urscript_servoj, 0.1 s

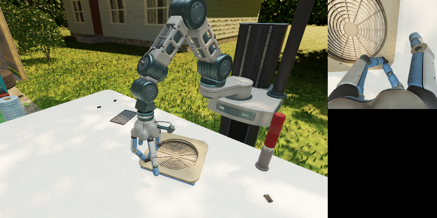R joints 23 -10 33 115 -5 28 16, 581 -122 49, 8 6 -99, 89 -45 4, 5, tips 0 -10 157, 98 0 155, 0 14 157, -98 0 156. Torso joints 583. Base. Camera 928 265 523, -67 -58 -47, -65 76 0
servoj([0.3995, -0.1727, 0.5824, 2.0077, -0.0907, 0.4849, 0.2837])
rq_move(247)
set_thumb([0.000, -0.010, 0.157])
set_index([0.098, 0.000, 0.155])
set_middle([0.000, 0.014, 0.157])
set_ring([-0.098, 0.000, 0.156])
set_torso([0.583])
set_base([0.000, 0.000, 0.0000])

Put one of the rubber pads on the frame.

servoj([0.3995, -0.1725, 0.5844, 2.0066, -0.0914, 0.4832, 0.2840])
set_thumb([0.000, -0.014, 0.157])
set_index([0.116, 0.000, 0.144])
set_ring([-0.116, 0.000, 0.144])
set_base([0.000, 0.000, 0.0003])
